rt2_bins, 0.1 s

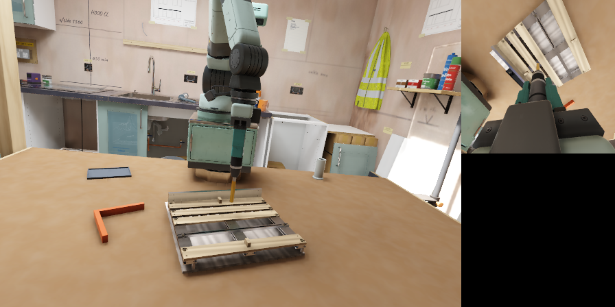R 391 29 978, 1 0 -100, 99 -14 1, 30. Camera 1062 -43 1160, -96 8 -27, 5 99 11

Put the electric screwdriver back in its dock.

0 120 145 130 128 128 128 255
